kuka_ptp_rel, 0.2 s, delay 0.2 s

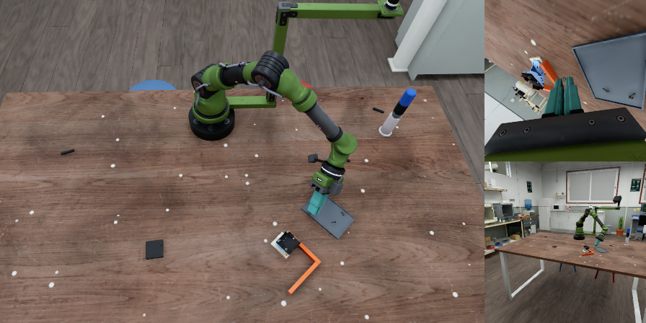R joints -42 44 19 93 -87 75 46, 387 316 61, 58 -32 -75, -33 75 -58, 6. Camera 773 56 1013, -51 4 -86, 4 100 2

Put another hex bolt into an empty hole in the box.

PTP_REL {A1 2.69, A2 0.32, A3 0.70, A4 -2.58, A5 2.47, A6 0.50, A7 -20.42}
GRIP(6.4)
